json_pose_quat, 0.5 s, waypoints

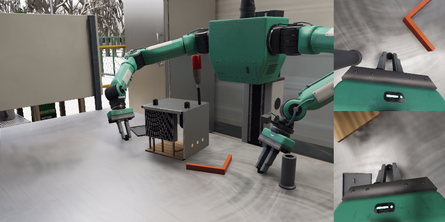R 641 -211 20, 9 49 -87, 99 -17 0, 19. L 516 386 20, 45 -21 -87, -42 -91 0, 18. Camera 1343 864 438, -64 -73 -24, -75 67 -3
{"right": {"position": [0.641, -0.211, 0.020], "rotation": [0.165, -0.739, -0.623, -0.199], "gripper": 0.019}, "left": {"position": [0.516, 0.386, 0.020], "rotation": [0.056, 0.944, -0.206, 0.252], "gripper": 0.018}}

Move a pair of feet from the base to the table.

{"right": {"position": [0.641, -0.211, 0.019], "gripper": 0.036}, "left": {"position": [0.516, 0.387, 0.020], "gripper": 0.036}}
